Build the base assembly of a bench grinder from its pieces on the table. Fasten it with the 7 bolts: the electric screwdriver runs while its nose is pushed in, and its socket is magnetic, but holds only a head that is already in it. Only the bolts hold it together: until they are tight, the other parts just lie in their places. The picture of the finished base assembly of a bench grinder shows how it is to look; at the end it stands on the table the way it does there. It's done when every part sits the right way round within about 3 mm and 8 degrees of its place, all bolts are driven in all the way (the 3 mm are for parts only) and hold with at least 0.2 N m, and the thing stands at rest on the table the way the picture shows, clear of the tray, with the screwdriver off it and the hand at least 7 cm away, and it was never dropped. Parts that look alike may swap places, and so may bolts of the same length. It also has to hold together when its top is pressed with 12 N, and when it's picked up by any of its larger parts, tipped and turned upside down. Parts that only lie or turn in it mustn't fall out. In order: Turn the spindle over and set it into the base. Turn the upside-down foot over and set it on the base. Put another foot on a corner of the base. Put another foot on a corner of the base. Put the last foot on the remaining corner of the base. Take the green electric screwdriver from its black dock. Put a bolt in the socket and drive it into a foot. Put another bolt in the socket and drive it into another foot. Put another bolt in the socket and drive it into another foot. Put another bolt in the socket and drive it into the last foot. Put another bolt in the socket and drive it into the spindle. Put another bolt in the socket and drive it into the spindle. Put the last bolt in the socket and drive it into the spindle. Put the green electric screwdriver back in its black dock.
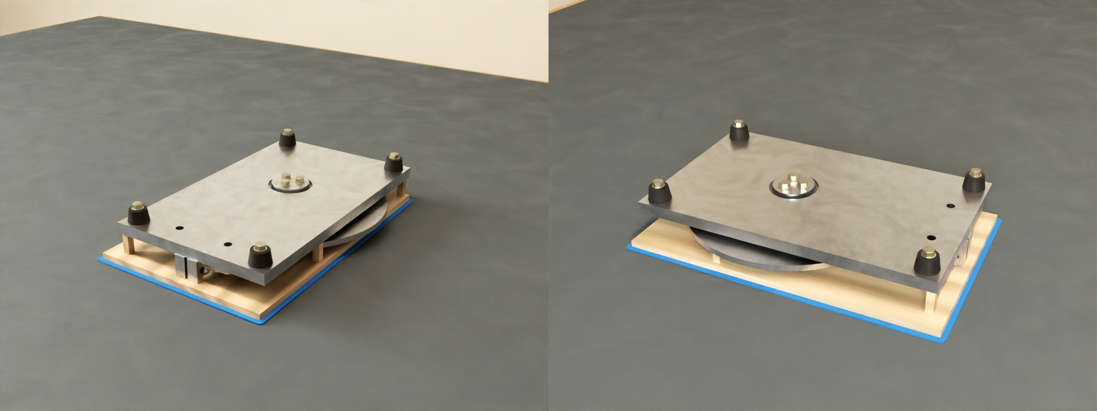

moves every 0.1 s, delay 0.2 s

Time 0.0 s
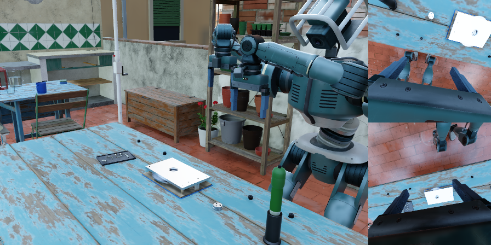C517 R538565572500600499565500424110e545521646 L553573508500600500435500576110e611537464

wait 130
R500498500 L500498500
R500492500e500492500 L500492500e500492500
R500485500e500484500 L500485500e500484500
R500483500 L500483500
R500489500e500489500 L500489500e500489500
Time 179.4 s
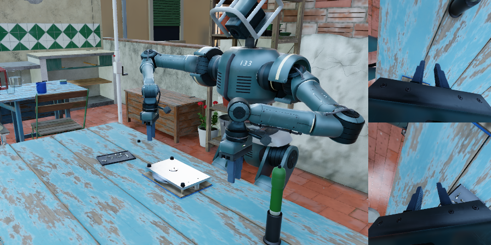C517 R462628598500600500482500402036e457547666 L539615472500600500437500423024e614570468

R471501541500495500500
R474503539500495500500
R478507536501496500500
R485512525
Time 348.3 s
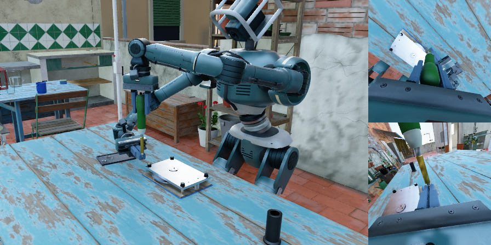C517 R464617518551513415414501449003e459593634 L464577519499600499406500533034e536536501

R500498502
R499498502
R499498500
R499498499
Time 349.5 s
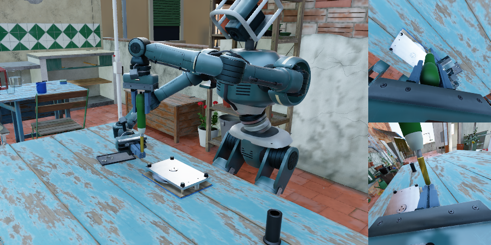C517 R464616519551514415414500449003e459592635 L464576519499600499406499533034e536536501

hold
R500497500
hold
hold
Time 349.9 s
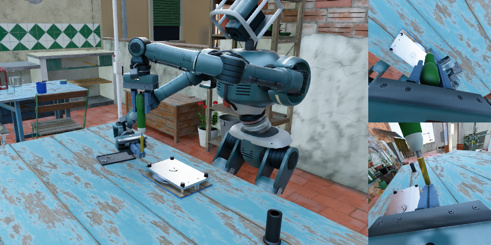C517 R464615518551514415414500449002e458592635 L464576519499600499406499533034e536536501

R500499501
hold
R501499500
hold
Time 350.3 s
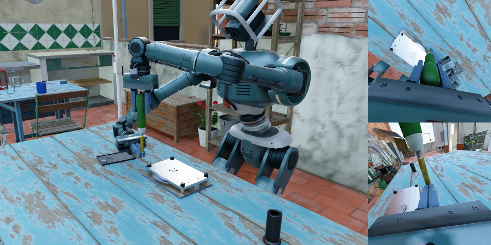C517 R463615519551514415414500449002e458592635 L464576519499600499406500533034e536536502

R500499500
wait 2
R500498500
R500496500
hold
R501496501
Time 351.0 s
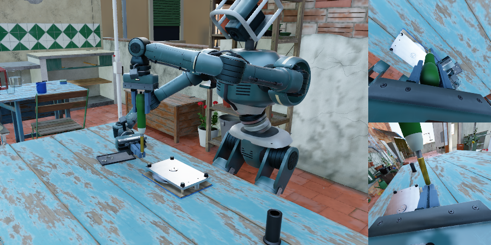C517 R464615519551514415414500449003e458592635 L464576519499600499406500533034e536536502

R501496501
hold
hold
R500500500
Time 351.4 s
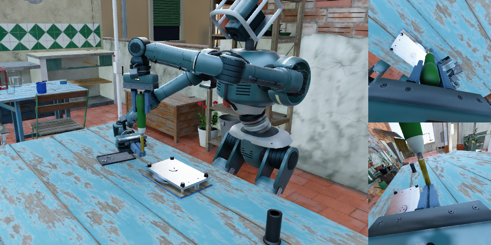C517 R464615519551514415414500449003e458592636 L464576519500600499406500533034e536536502

hold
hold
hold
hold
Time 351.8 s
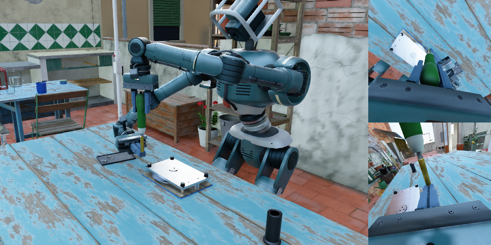C517 R464615519551514415414500449003e458592635 L464576519499600499406500533034e536536502

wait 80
R500498500500500500514
R500499500500500500512
hold
hold
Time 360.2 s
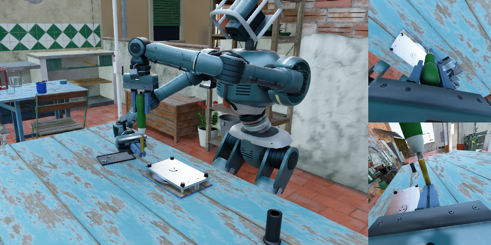C517 R464615519551514415414500449007e458592635 L464576519500600499406500533034e536536502

hold
R498501505
R493499511500500500509
R488500517507501495500
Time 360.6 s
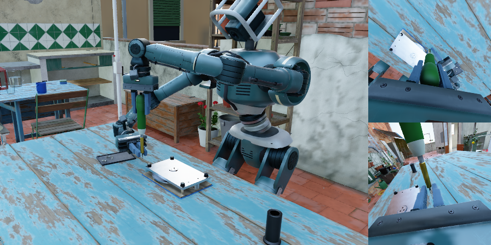C517 R464614519551513415414500449015e458592635 L464577519499600499406500533034e536536501

R485503519517503488500
R484506519525506483500 L505499500
R486507517530508481500 L513500499
R488507516532511480500 L527501499
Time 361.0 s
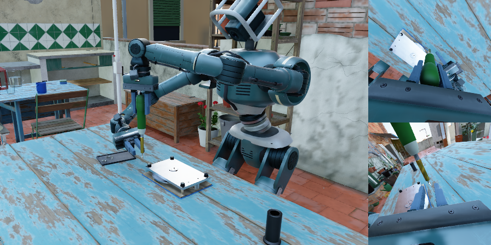C517 R459615526550521416414518453024e457588640 L464577519499600499406500533034e536536501

R487507515532513480500 L540502500
R487508515531515480500e491470502 L548503500
R487508514531516480500 L552503500
R487508515530518481500 L552504500
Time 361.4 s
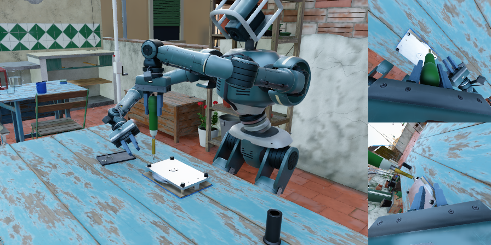C517 R453618533547542422421560485024e452576644 L477578519499600498406499533034e543537491

R488508516530520483500 L551506499
R488508517529522484500 L551506498
R486508517528524485500 L552506498
R485508516528525486500 L549506499
